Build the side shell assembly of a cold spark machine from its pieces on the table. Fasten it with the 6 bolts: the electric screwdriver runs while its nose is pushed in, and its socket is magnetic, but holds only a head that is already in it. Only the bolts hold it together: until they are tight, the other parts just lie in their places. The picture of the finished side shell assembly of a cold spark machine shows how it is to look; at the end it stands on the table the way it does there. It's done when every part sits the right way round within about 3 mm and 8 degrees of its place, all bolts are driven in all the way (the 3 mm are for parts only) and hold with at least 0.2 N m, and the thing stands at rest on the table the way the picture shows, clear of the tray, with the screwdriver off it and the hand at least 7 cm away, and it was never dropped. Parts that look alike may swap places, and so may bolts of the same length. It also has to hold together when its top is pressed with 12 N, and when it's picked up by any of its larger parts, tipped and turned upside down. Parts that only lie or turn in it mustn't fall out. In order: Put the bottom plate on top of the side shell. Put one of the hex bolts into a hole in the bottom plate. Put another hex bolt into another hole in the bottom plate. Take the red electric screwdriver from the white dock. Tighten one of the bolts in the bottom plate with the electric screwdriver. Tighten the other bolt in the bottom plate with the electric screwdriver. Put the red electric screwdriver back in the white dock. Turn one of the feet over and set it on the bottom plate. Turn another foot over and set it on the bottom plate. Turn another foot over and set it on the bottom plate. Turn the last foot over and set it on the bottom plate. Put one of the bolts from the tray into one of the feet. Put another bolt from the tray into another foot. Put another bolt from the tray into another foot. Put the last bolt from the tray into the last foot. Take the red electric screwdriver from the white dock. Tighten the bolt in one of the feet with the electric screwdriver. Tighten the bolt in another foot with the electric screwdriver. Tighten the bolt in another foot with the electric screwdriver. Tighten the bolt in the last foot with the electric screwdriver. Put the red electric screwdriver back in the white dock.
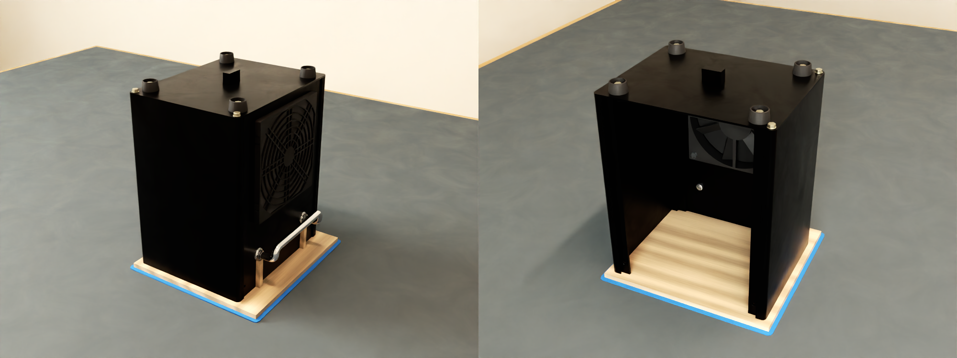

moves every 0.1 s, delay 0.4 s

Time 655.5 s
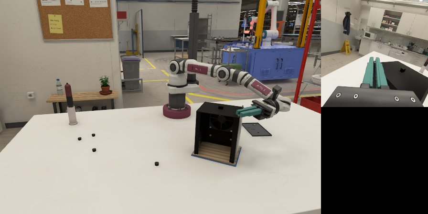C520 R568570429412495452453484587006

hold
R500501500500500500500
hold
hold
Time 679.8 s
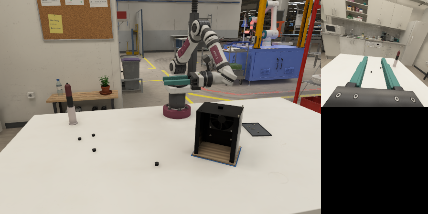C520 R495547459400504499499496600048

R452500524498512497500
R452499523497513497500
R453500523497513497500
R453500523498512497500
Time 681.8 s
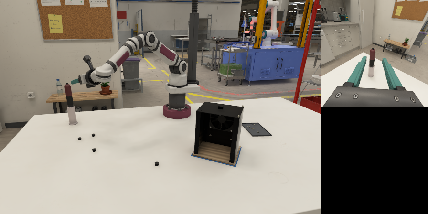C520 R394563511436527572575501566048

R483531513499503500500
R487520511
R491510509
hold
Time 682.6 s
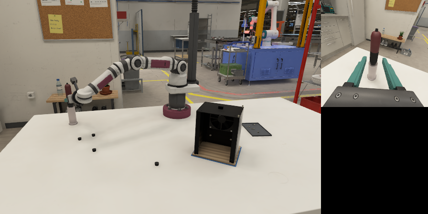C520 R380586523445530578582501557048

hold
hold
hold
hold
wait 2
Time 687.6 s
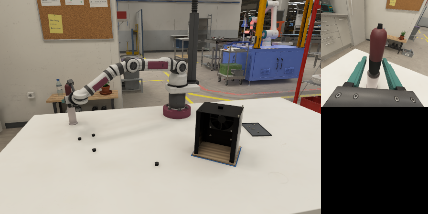C520 R371591534445530578582501558048

hold
hold
hold
hold
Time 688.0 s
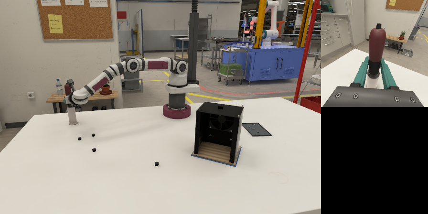C520 R371590534445530578582500558031

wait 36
R500499500
R500497499
R500490499
R500483500
R500476501
R500469501
R501466500
R501466500
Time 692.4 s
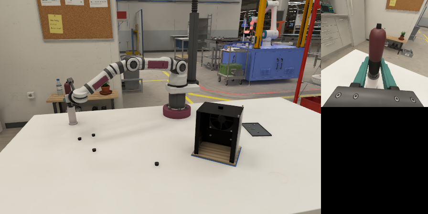C520 R371587534445530578582501558031

R500466499
R500465499
R511469492
R527476482
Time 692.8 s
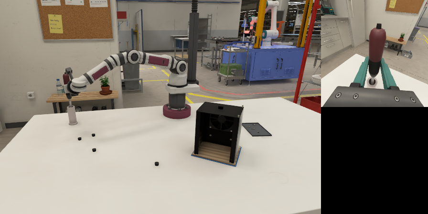C520 R372573534445530578582501558031

R538483475
R543487472
R546490470
R547491470
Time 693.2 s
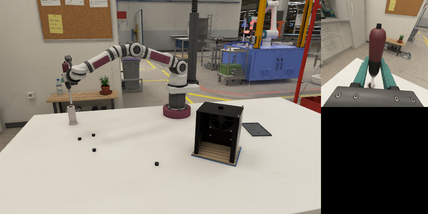C520 R377560530444530577581501558031

R546491470500502499500
R545491470
R545492471
R545492470
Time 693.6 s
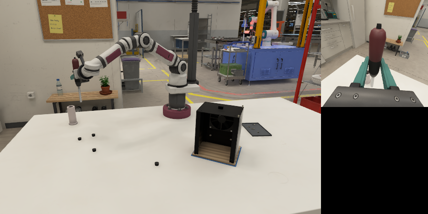C520 R396555517444530577581501558031

R546493470500500500500
R546495469500499500500
R546494470500496500500
R545493471500492500500
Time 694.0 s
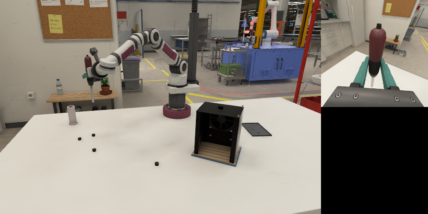C520 R416551504445530578582501558031

R545493471501489500500
R544493470501488499500
R544492470500487499500
R544491470500486500500
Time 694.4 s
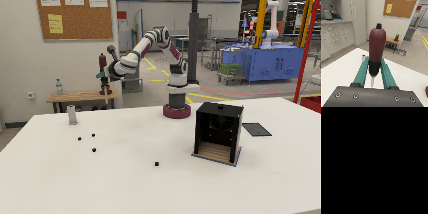C520 R436548491439530573577501564031

R543492470500485500500
R543492470500484500500
R544493470500483500500
R544493471500483500500
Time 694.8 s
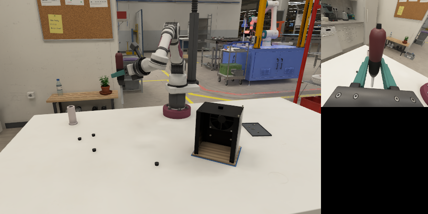C520 R455545478426530560563501578031

R545493472500483499500
R546493472500482499500
R548493473500481500500
R549493474500481500500
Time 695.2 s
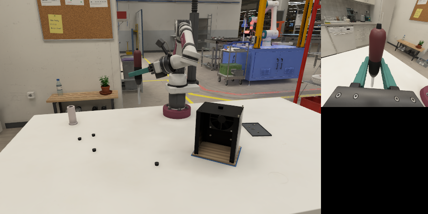C520 R474541465413530539542501591031

R550494474500481500500
R551496474500481500500
R552497475500482500500
R553498475500482500500
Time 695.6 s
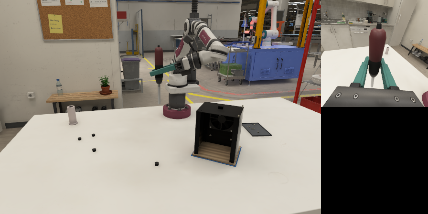C520 R495538453406530515515500599031

R554499476500482500500
R556500477499482500500
R555501479500483499500
R553502480500484499500
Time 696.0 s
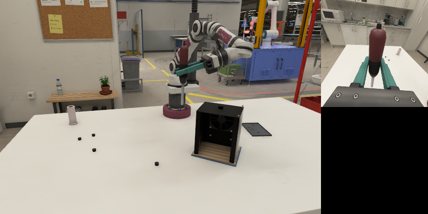C520 R517536442405530489489500599031

R552502480499485500500
R551501480500486500500
R544502483500489500500
R535503487499492500500
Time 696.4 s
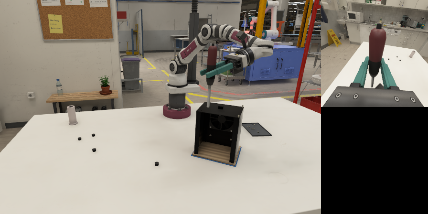C520 R541537433411531467466500594031

R521505492499495500500
R509506496
hold
hold
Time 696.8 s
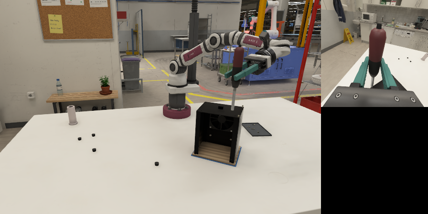C520 R558537427416531455453500588031

R500500500
hold
hold
hold
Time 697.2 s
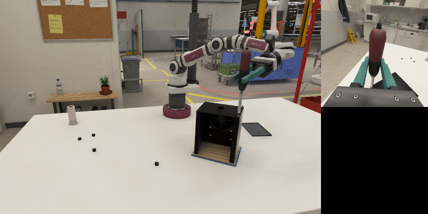C520 R562539426418531452450501587031

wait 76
R500500500
R500502500
R499504499
R499505499
R500504500
R501503500
R501504500
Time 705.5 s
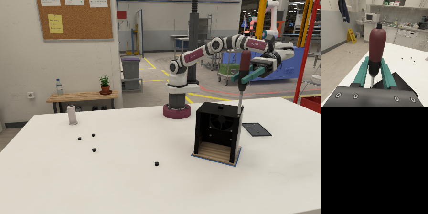C520 R562540425418530452450501587031

R500504500
R499504500
hold
R500503500
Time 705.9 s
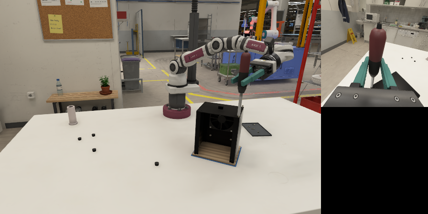C520 R562541425418531452450501587031

R500504500
hold
R500504500
R500504499
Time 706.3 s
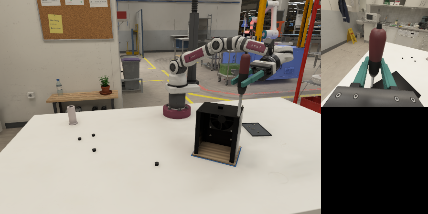C520 R562542425418530452450501587031

R500504499
R500505500500500500500
hold
R499505500
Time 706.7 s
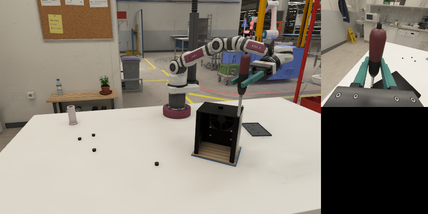C520 R562543425418530452450501587031

hold
hold
hold
hold
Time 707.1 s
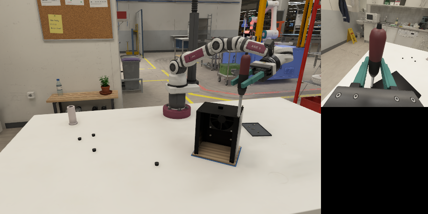C520 R562543425418530452450501586031

hold
hold
hold
hold
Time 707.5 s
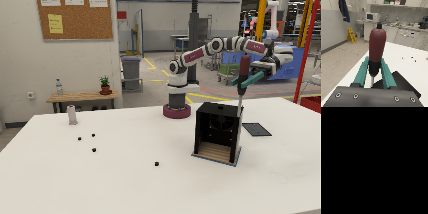C520 R562543425418530452450501586031

hold
hold
hold
hold
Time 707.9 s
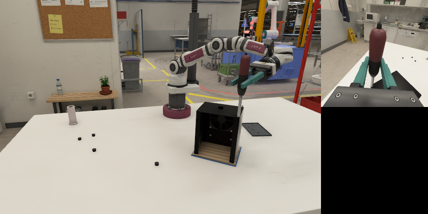C520 R562543425418531452450501586031

hold
hold
hold
hold
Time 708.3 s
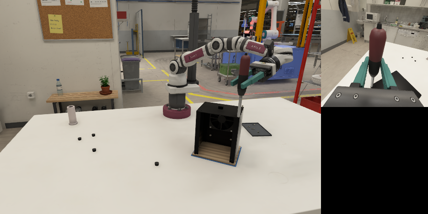C520 R562543425418531452450501586031

hold
hold
hold
hold
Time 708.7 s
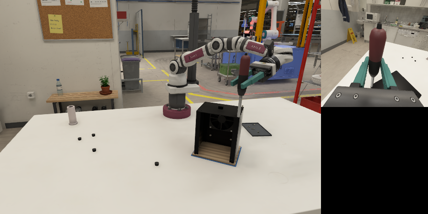C520 R562543425418531452450501586031

hold
hold
hold
hold
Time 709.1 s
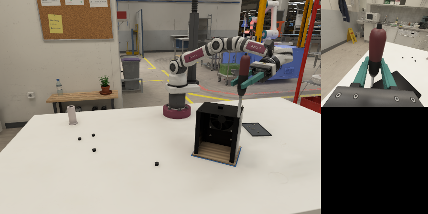C520 R562543425418531452450501587031

hold
R499503500500501500500
hold
hold
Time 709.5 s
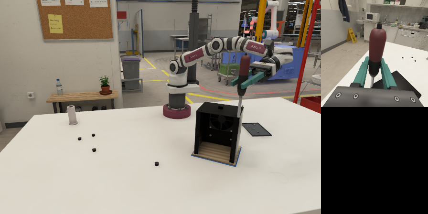C520 R562543425418530451449500586031

hold
hold
hold
hold
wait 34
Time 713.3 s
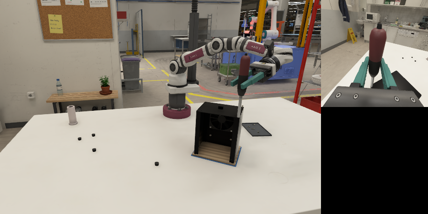C520 R562544425418530452450500586031

hold
hold
hold
hold
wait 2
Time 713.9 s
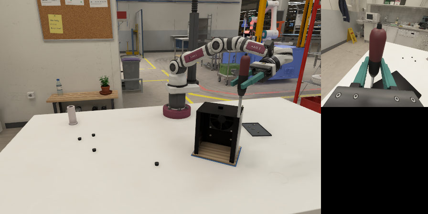C520 R562544425418530452450500586031

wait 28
R500501500
R500499500
R500495500
R500488500
R502481504
R507481515
R512486526499500499500
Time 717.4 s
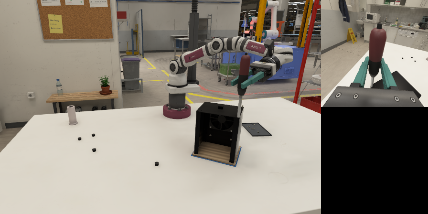C520 R562543425418530452450500587031

R516493535499500497500
R516500539500501497500
R515504539500501497500
R513506534
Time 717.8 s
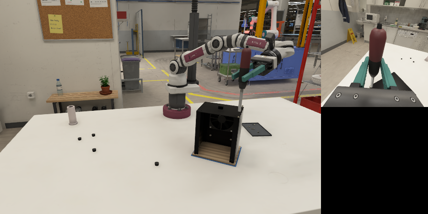C520 R564536429418530452449501586031

R510507526500501498500
R507508518
R503507509
R500505502
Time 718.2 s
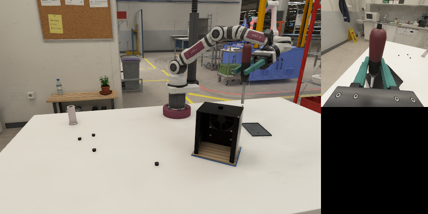C520 R570536443419533451449504586031

R500502500
hold
hold
hold
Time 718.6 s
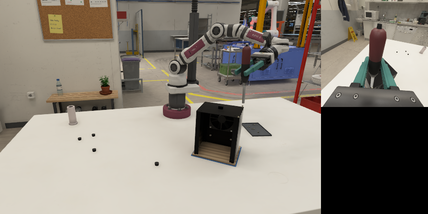C520 R573539452420534451450505586031

hold
hold
R500500500
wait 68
R500501500
R499503501
R499504501
R500503501
R500503500
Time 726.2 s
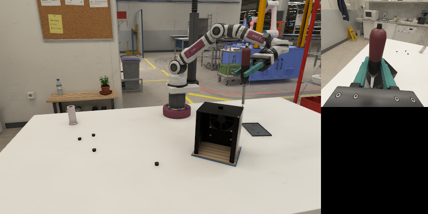C520 R573540451420534451450505586031

R500503500
R501503500
R502503500501500501500
R505502499501500503500
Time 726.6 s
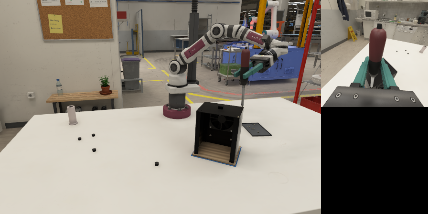C520 R573541452420534451450505586031

R507501498501500505500
R505502499
R502503499500500501500
R501503500
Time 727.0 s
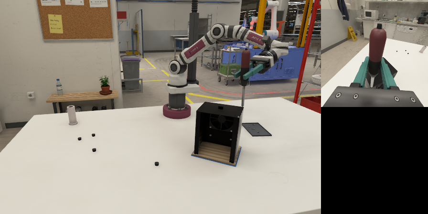C520 R573542452419533451450504586031

R500503500
R500504500
hold
R500503501
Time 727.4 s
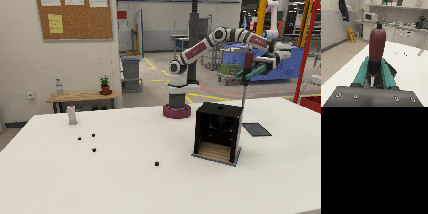C520 R575542451418530452450500586031

R500504501
hold
R500504500
hold
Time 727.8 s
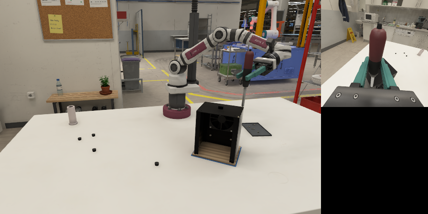C520 R575543451418530452450500586031

R500505500
hold
hold
R500504500
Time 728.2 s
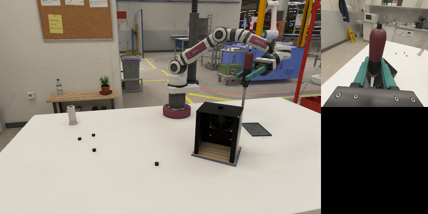C520 R575543451418530452450501586031

hold
hold
hold
hold
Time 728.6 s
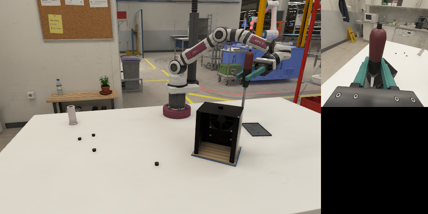C520 R575543451418530452450501586031

hold
hold
hold
hold
